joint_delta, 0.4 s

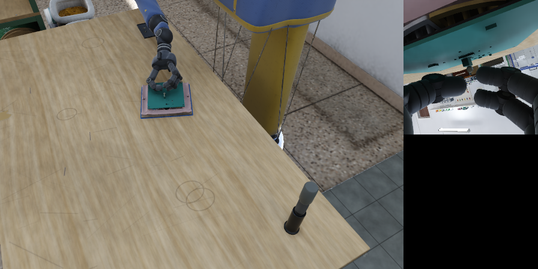R joints 55 44 -107 127 15 -25 -19, 543 114 830, 42 83 -37, -77 54 35, 9, tips 0 -16 159, 15 15 160, -15 15 160. Torso joints 720. Base. Camera 895 1081 1696, -32 -58 -75, -88 48 1

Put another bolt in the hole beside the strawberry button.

R495499501499508501494499t500500500i500500500m500500500
